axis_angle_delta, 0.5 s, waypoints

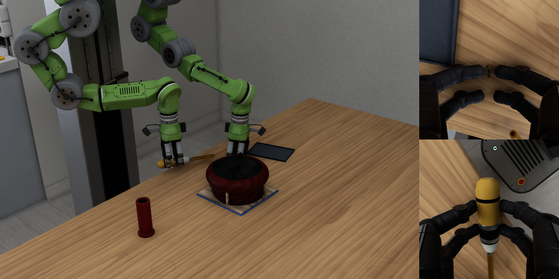R 259 -48 32, 1 0 -100, -74 67 -1, 22, tips 19 -20 145, 18 19 144, -18 19 145, -18 -19 145. L 415 118 -2, -7 -3 -100, 29 -96 1, 11, tips 19 13 130, 18 -13 130, -18 -13 131, -18 14 131. Base. Camera 1258 -1321 883, -50 75 -43, 84 54 -4

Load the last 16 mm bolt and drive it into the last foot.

right position: 0.0 0.0 0.1; rotation: 0.89 -0.45 -0.04 0.1; gripper: 0.7; thumb: 0.0 2.7 -1.3; index: 0.1 -3.7 -2.1; middle: 0.1 -3.6 -1.9; ring: 0.0 4.0 -2.5
left position: -0.1 0.1 -0.2; rotation: 0.14 0.99 0.02 0.3; gripper: 0.2; thumb: 0.0 -0.3 -0.1; index: 0.0 0.5 -0.2; middle: 0.0 0.6 -0.3; ring: 0.0 -0.6 -0.3
base: 0.0 0.0 0.0
